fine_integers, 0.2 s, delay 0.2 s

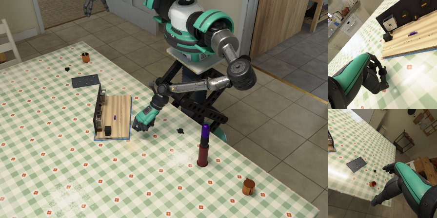R 317 -439 318, 0 0 -100, 100 0 0, 96, tips 15 -12 123, 21 106 124, 4 106 125, -13 107 122, -28 104 102. L 447 239 32, 0 0 -100, -100 8 0, 11, tips 17 -28 106, 18 -65 108, 6 -45 63, -10 -43 56, -22 -42 51. Base. Camera 988 1219 1069, -43 -64 -63, -83 56 -1
31708,-43947,31840,22190,22186,-33,9600,1494,-1194,12309,2112,10564,12424,394,10617,12530,-1255,10667,12163,-2816,10435,10223,44697,23874,3173,21288,-23082,25,1145,1736,-2832,10619,1750,-6471,10767,633,-4483,6276,-994,-4283,5586,-2176,-4193,5059,0,0,0

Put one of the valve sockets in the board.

31735,-43968,31858,22191,22186,-21,9600,1493,-1193,12310,2113,10562,12425,394,10616,12531,-1256,10666,12164,-2816,10434,10224,47265,22018,3423,26667,-16542,15,0,1739,-3316,10383,1854,-5679,10442,635,-4477,6262,-1006,-4309,5574,-2140,-4193,5053,1,0,1
